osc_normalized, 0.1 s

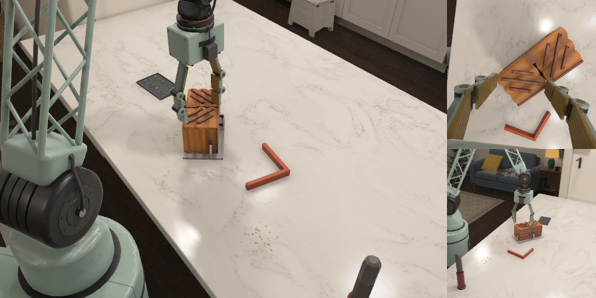R 542 -106 141, 1 0 -100, 85 -52 1, 110. Base. Camera -384 -426 822, 73 20 -65, 26 -97 0

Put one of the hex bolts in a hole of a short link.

[-0.001, 0.002, 0.017, 0.000, 0.000, 0.000, -0.24, 0.000, 0.000, 0.000]
